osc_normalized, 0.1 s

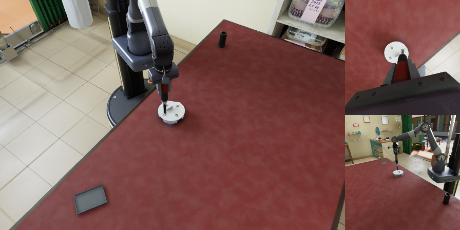R 554 -146 201, 0 1 -100, -17 -99 -1, 30. Base. Camera 1190 -524 966, -52 34 -78, 55 84 0

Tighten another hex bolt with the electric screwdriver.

[0.002, 0.005, -0.001, 0.000, 0.000, 0.000, 1.00, 0.000, 0.000, 0.000]
